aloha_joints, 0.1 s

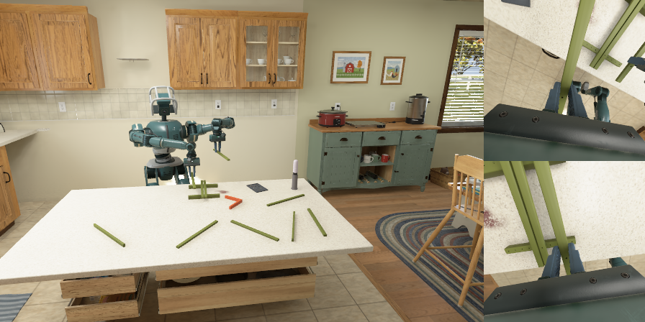R joints 94 -9 -100 55 -80 84 -107, 505 95 869, 0 -1 -100, -18 -98 1, 17. L joints 118 62 -103 103 -74 99 -138, 430 311 1007, -1 0 -100, 0 -100 0, 17. Torso joints 315. Base. Camera 2479 -365 1568, -88 37 -29, 39 92 0
[2.067, 1.073, -1.794, 1.804, -1.292, 1.729, -2.413, 0.15, 1.642, -0.154, -1.748, 0.960, -1.399, 1.465, -1.862, 0.15, 0.315, 0.000, 0.000, 0.000]

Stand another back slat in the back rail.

[2.067, 1.073, -1.793, 1.805, -1.292, 1.728, -2.411, 0.00, 1.577, -0.269, -1.772, 0.786, -1.425, 1.433, -1.907, 0.00, 0.315, 0.000, 0.000, 0.000]
